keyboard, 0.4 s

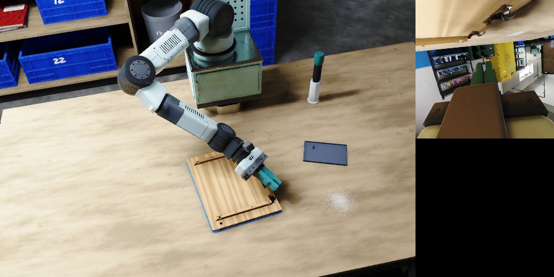R 139 1093 864, 72 38 -58, 63 1 78, 6. Camera 1173, -5 71 70, 100 6 0

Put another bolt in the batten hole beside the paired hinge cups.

> a21 f21 s18 k3 l4 x6
